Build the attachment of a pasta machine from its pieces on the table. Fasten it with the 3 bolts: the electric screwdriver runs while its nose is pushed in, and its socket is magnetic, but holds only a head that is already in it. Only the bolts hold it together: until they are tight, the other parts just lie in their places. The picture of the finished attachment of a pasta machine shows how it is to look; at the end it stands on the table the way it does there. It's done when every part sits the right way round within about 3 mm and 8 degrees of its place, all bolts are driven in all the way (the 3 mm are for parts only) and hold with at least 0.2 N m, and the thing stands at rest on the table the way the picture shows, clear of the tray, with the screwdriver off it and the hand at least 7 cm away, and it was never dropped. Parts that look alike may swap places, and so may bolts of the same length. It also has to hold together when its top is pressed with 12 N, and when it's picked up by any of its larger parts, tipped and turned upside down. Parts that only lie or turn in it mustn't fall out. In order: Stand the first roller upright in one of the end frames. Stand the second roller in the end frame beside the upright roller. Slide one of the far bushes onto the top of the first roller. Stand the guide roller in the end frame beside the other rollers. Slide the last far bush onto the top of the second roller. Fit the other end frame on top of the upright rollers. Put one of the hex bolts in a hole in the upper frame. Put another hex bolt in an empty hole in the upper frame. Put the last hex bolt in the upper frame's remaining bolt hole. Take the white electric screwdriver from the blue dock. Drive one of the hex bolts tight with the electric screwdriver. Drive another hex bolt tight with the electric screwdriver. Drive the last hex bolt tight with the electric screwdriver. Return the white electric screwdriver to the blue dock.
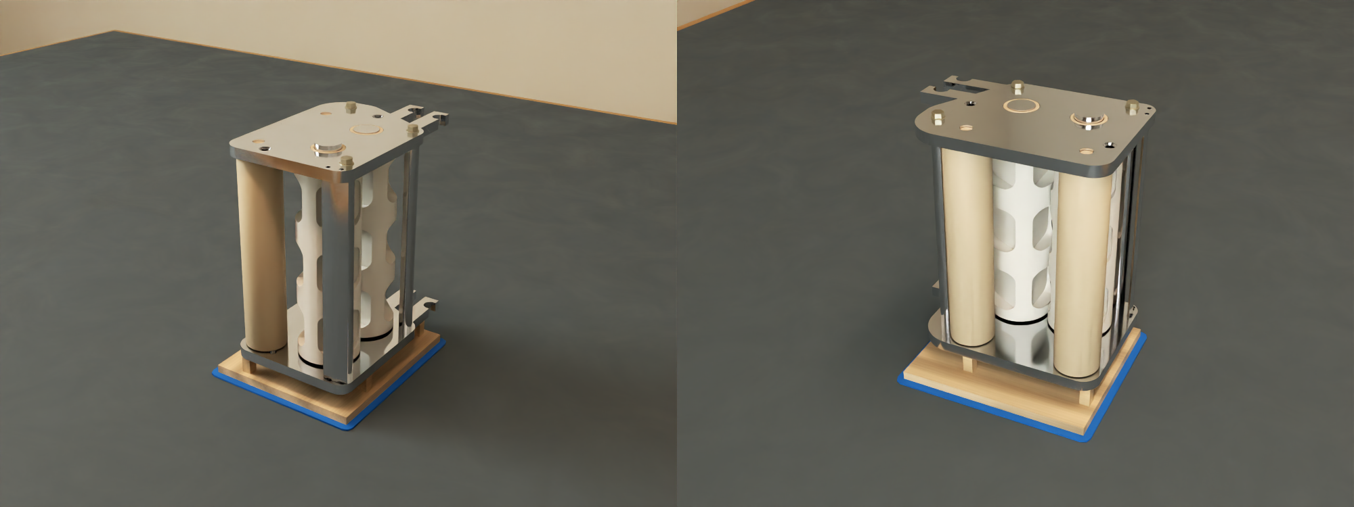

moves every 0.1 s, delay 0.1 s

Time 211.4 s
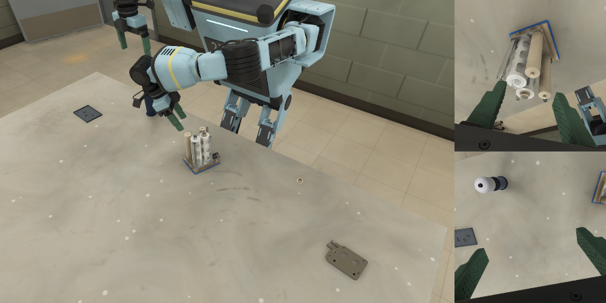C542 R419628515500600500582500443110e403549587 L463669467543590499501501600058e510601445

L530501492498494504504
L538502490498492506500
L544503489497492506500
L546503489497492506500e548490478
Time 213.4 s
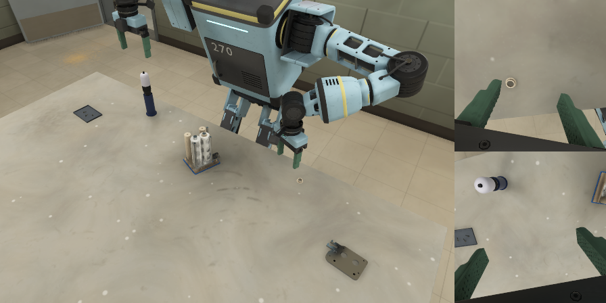C542 R419628515500600500582500443110e403549587 L554692445504600501446502584070e621610446

L523525493499495503500
L515519495499496502500
L510512497500497502500
L505506499
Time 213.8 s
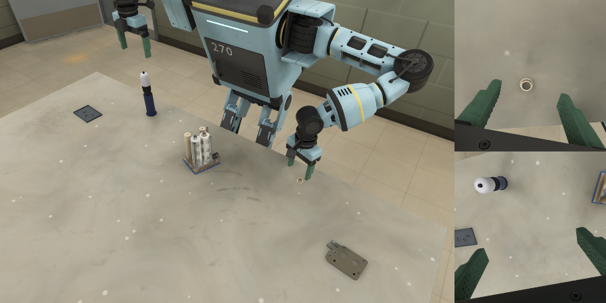C542 R419628515500600500582500443110e403549587 L563702443500600500440500580070e630612455

L501502500
hold
hold
hold
hold
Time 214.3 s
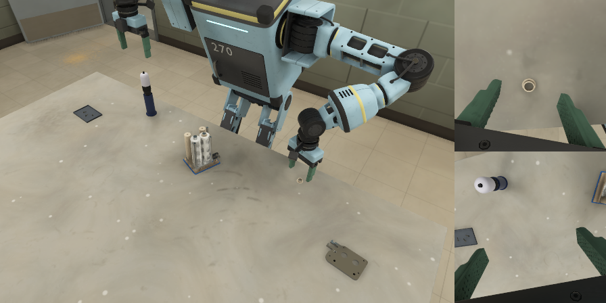C542 R419628515500600500582500443110e403549587 L563703442499600500439499580070e630612456

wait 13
L500500500500500500486
L500501500
L500502501500500500479
L501504501
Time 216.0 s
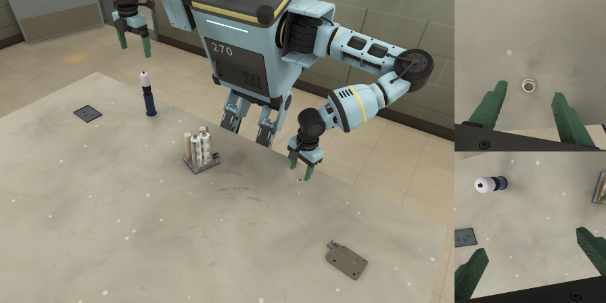C542 R419628515500600500582500443110e403549587 L563704442499600500439499580043e630612456

L502506502500500500489
L503508502
L503509502
L503510502
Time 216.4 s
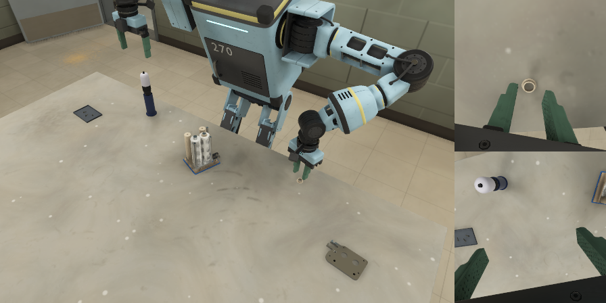C542 R419628515500600500582500443110e403549587 L564707443499600500440499580032e630613455

L503511502
L502511502499501500500
L501511501
L500509500500500500500
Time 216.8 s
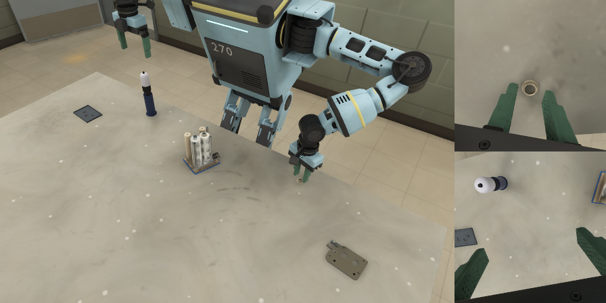C542 R419628515500600500582500443110e403549587 L565711444499600500440500580032e629613454

L500506500
hold
hold
hold
L500500500
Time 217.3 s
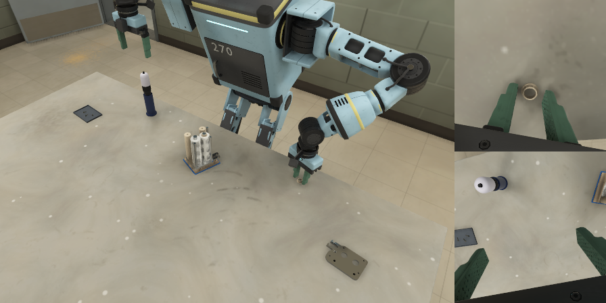C542 R419628515500600500582500443110e403549587 L565713444499600500440500580032e628614453

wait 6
L500501500
L500503500
L500503500500500499500
L500502500
hold
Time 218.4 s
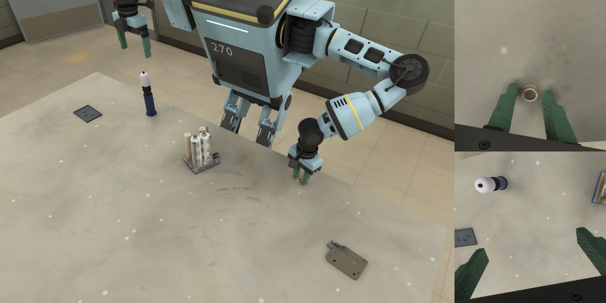C542 R419628515500600500582500443110e403549587 L565714444500600500440500580032e627614452

hold
L500500500500500500468
hold
hold
hold
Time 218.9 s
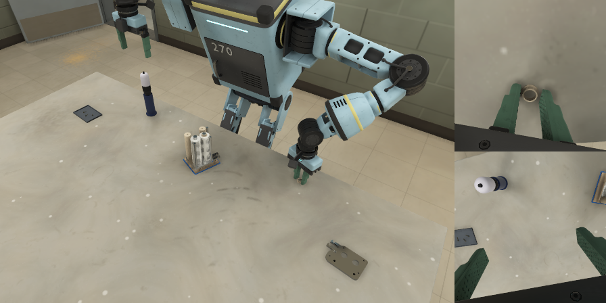C542 R419628515500600500582500443110e403549587 L565714444500600500440500580017e627614452

hold
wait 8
L500498500
L500495500
L499490500
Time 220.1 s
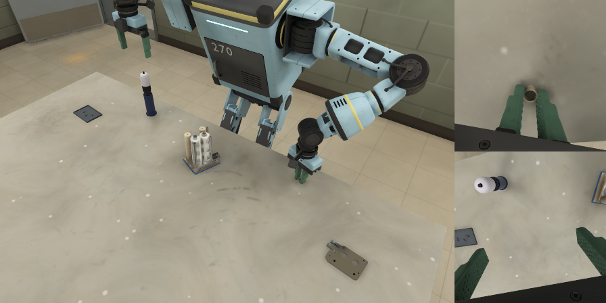C542 R419628515500600500582500443110e403549587 L565713444500600500440500580016e627614452

L496484501500499500500
L492477502500498500500
L487469502500497500500
L481465504500495500500
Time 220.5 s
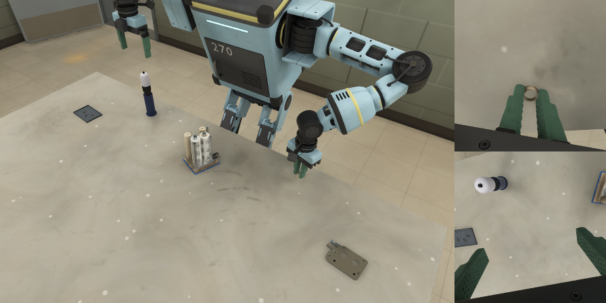C542 R419628515500600500582500443110e403549587 L563705445500600500438500579016e629613454

L475463505500494500500
L470463506500493500500
L466465506501492500500
L462468506501491500500
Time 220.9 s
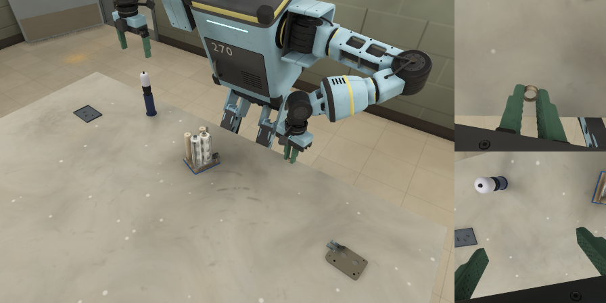C542 R419628515500600500582500443110e403549587 L549687447500600500430500571016e623610448

L459472506500491500500
L457476507500491500500
L455480509500491500500
L454483510500491500500
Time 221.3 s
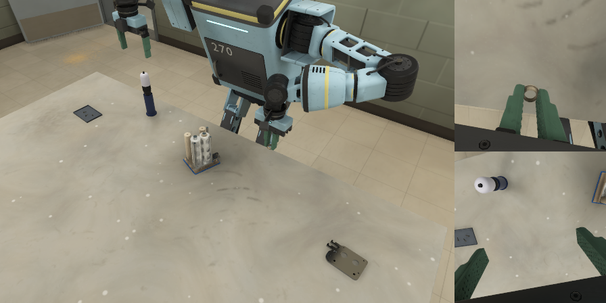C542 R419628515500600500582500443110e403549587 L531677450500600500421500561016e605606434

L452486510500491500500
L451489509501491500500
L450493510501490501500
L449496511500490501500
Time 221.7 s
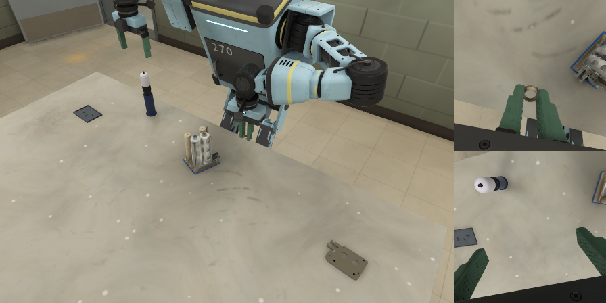C542 R419628515500600500582500443110e403549587 L513672454501600501414500551016e586604427

L450498511500490501500e444497495
L451501510500490501500
L451502509500489501500
L453504508500490500500
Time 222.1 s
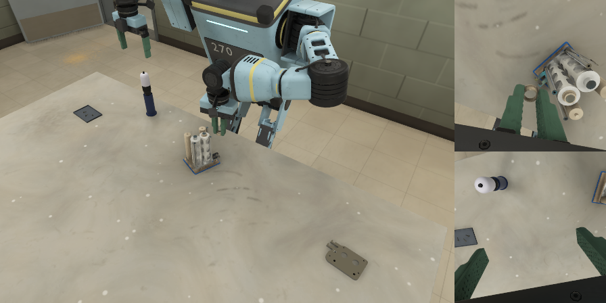C542 R419628515500600500582500443110e403549587 L491672458500600501407500537016e562604424

L459505507500491500500
L468505506499492501500
L479504505499495501500
L488503503500497501500
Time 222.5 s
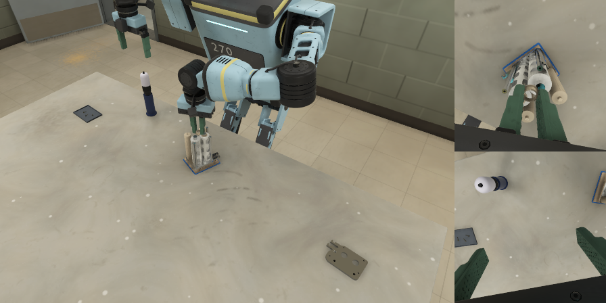C542 R419628515500600500582500443110e403549587 L475673461500600500403500524016e544606427

hold
L499500500
hold
hold
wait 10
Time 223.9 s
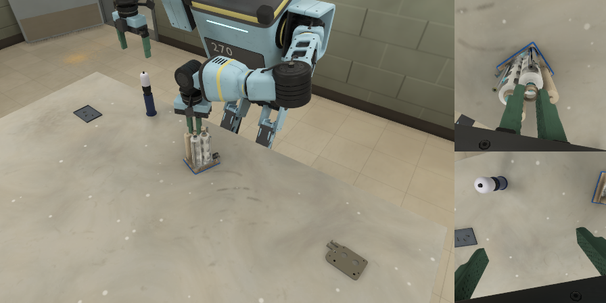C542 R419628515500600500582500443110e403549587 L473674462499600501403499523016e541607427

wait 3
L500501500498500500500
L500502501494500501500e495493502
L500503502491500502500
L500504501489500503500
L500504501487500503500
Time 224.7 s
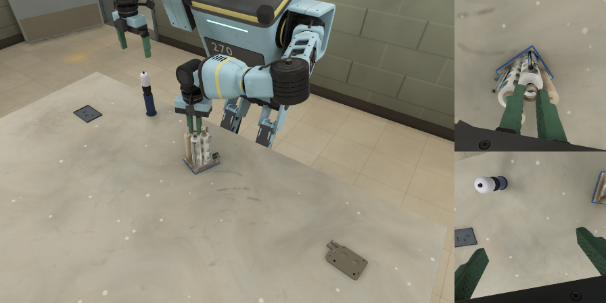C542 R419628515500600500582500443110e403549587 L473675462498600493403500523016e539605428

L500503501485500503500
L500502500485500503500
L500503500485500503500
L500503500490500503500
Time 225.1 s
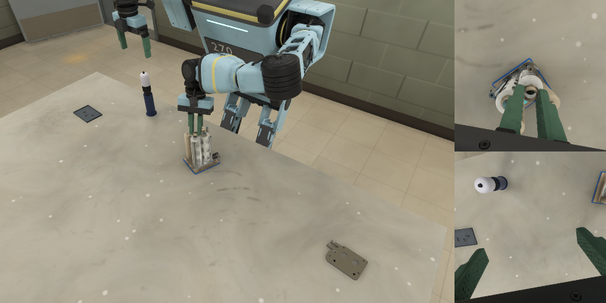C542 R419628515500600500582500443110e403549587 L473676463493595470403500523016e532602431

L499503500496500501500
hold
hold
L500500499
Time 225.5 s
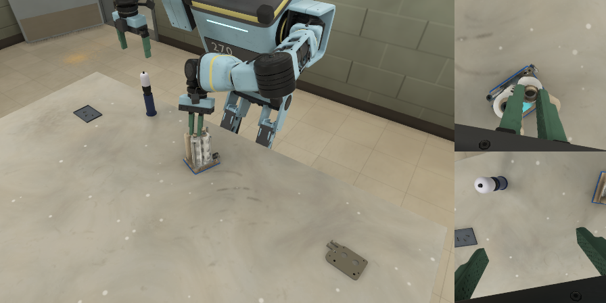C542 R419628515500600500582500443110e403549587 L472678463492593464403500523016e530603432

L500501497
L500501497505500499500
L500501498512500498500
L499501499516500497500
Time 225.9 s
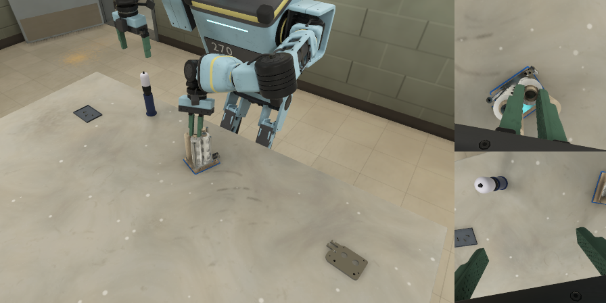C542 R419628515500600500582500443110e403549587 L472678462493595469403500523016e534604430

L499501499517500496500e515504494
L500501500517500496500
L500501500516500496500
L500502501511500497500
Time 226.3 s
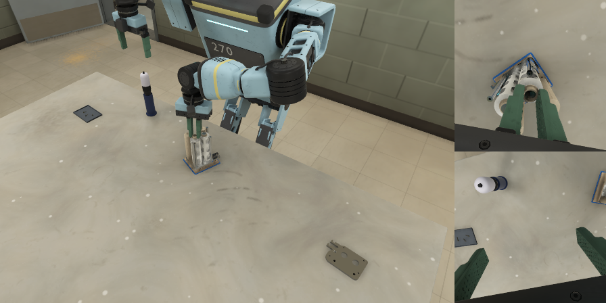C542 R419628515500600500582500443110e403549587 L472678462497600491403500523016e538605428

L500502501
L500504501
L500506501
L500507500
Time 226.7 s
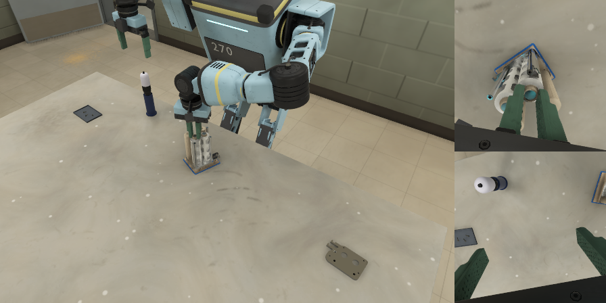C542 R419628515500600500582500443110e403549587 L472679462500600500403500523016e540608428

L500506500
L500500500
hold
hold
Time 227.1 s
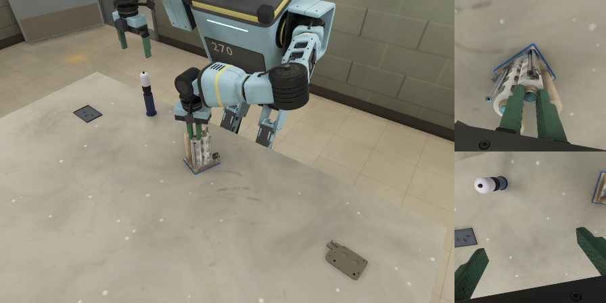C542 R419628515500600500582500443110e403549587 L472680462500600500403500523016e540609428

hold
hold
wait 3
L500501500500500500515
L500501500500500500509
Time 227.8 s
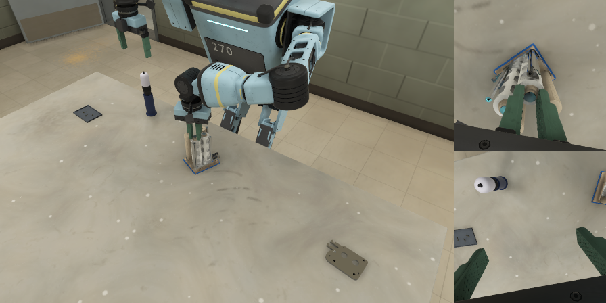C542 R419628515500600500582500443110e403549587 L472680462500600500403500523016e540609428

hold
hold
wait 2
L500498500
L500496500
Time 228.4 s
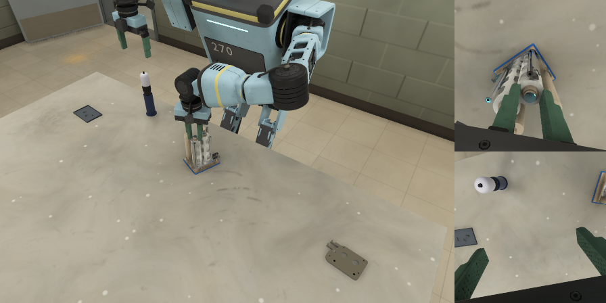C542 R419628515500600500582500443110e403549587 L472681462500600500403500523025e540609428

L500492500
L500486500
L500481500
L500478499
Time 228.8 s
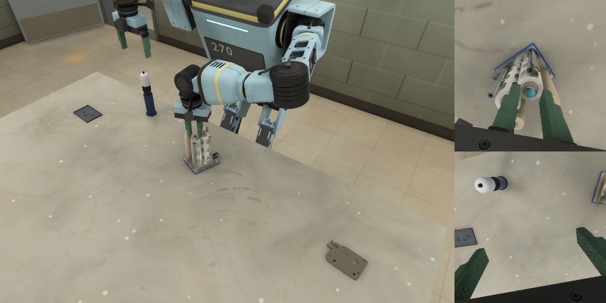C542 R419628515500600500582500443110e403549587 L472677462500600500403500523025e540607428

L500480500
L500485500
L500491500
hold
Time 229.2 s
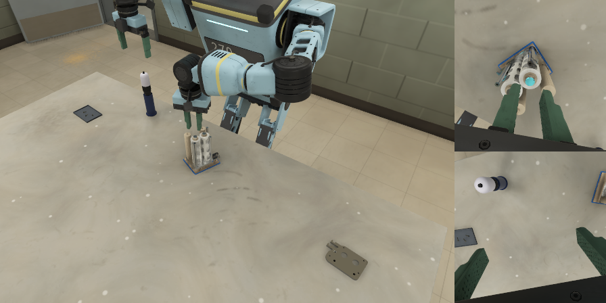C542 R419628515500600500582500443110e403549587 L472669462500600500403500523025e541603428

hold
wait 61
L500500500500500500510
L503500498500502500500
L506499495501504500519
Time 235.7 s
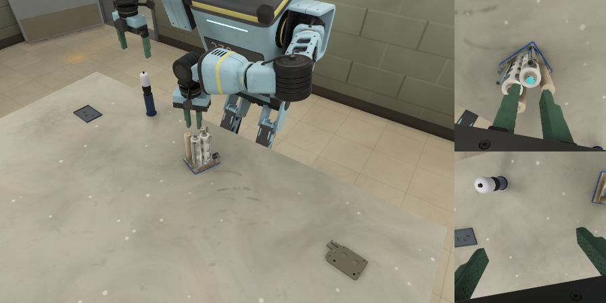C542 R419628515500600500582500443110e403549587 L472668462500600500403500523027e541602428

L513499489501508500500
L519500485500512500509
L524501480500515500500
L528500475500517500509
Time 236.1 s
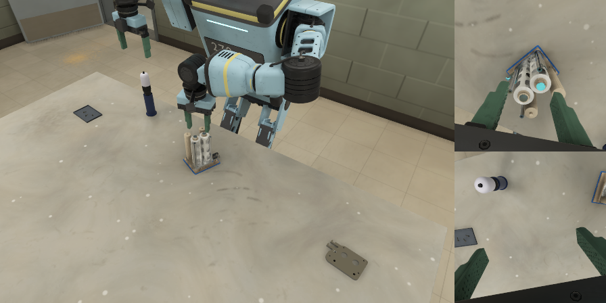C542 R419628515500600500582500443110e403549587 L477668458500600501406500534055e547603426

L531500472500518500500e538497496
L532501472500518500509
L532501472500518500500
L533501472500518500508
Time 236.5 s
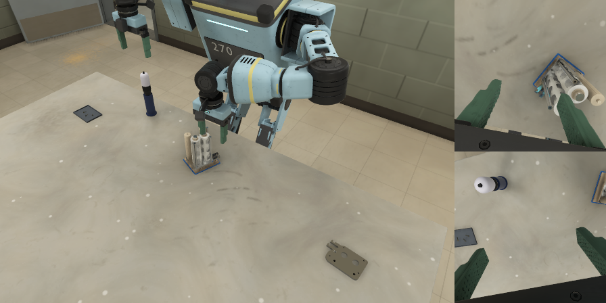C542 R419628515500600500582500443110e403549587 L490668446500600501418499557073e564602424

L535501472500518500500
L536502472500518500508
L536503472500518500500
L536504472500518499509e536500509
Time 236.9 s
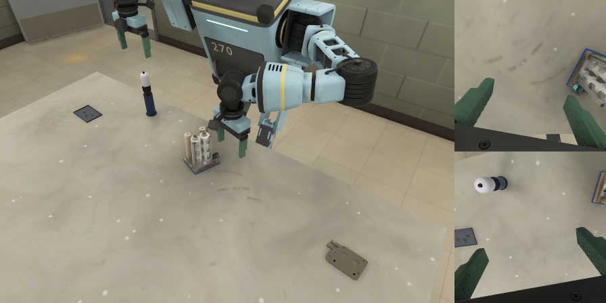C542 R419628515500600500582500443110e403549587 L505669434499600501436499577089e582604426

L535505471500518499500
L534505469500519500508
L535507470500519500500
L535507470499518500504
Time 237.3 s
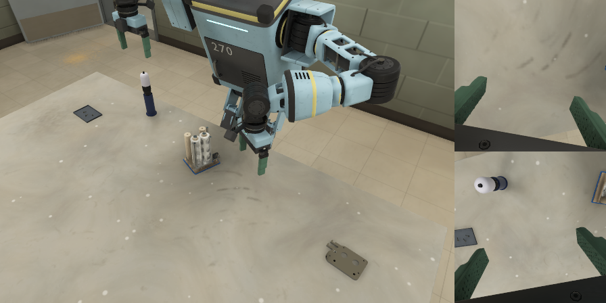C542 R419628515500600500582500443110e403549587 L521671421500600501460499592106e596605430

L535507471499518500500
L536507471500518500500
L536508470500518500500e518500511
L535509469500518500500
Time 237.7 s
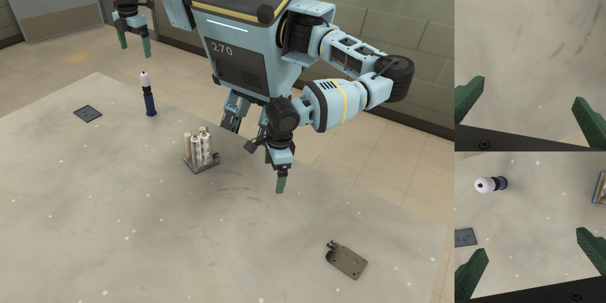C542 R419628515500600500582500443110e403549587 L536674409500600500486500599110e607607436

L535510469500519500500
L535512470500519500500
L534512471499518500500
L534513473499518500500
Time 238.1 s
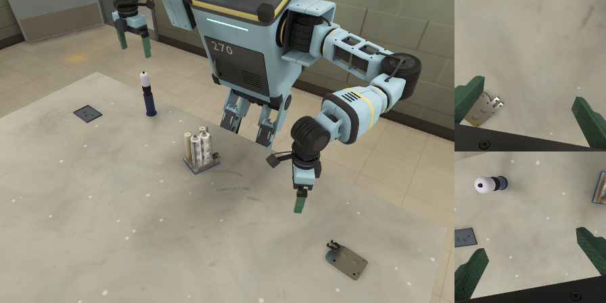C542 R419628515500600500582500443110e403548587 L552678395500600501514499599110e613608439

L534515474500518500500
L534516473500519499500
L532519473500519499500
L529521473500518500500
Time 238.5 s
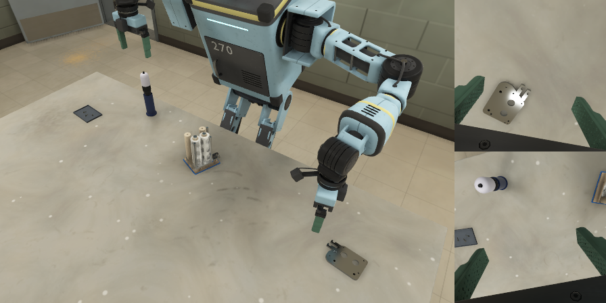C542 R419628515500600500582500443110e403548587 L567684383500600500540500592110e614610440

L525521477499516500500
L522519482499514500500
L516514488499511500500e494502495
L510509492500507500500
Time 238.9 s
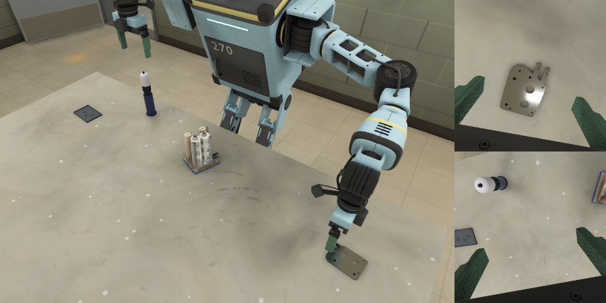C542 R419628515500600500582500443110e403548587 L578693373500600500561500579110e611613438

hold
L501500499
hold
hold
hold
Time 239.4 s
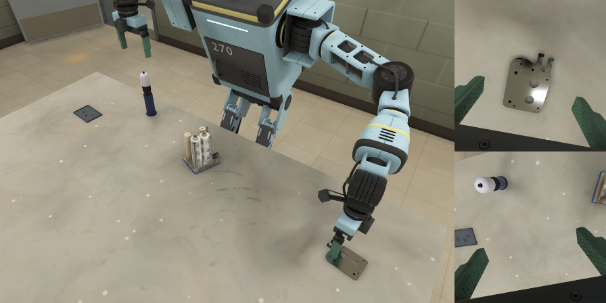C542 R419628515500600500582500443110e403549587 L581696371500600500566500575110e610613437

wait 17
L500501500500500500493
L501503499
L503507498500500500490
L505512496
